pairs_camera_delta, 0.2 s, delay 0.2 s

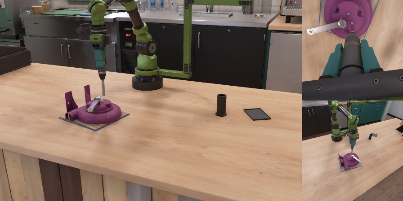R -206 -158 1478, 3 94 35, 19 -35 92, 33. Camera 614, -2 -93 -36

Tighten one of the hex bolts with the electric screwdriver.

position x=-1 y=+4 z=+2 rotation rx=+0.0 ry=-0.1 rz=+0.1 grip=-33
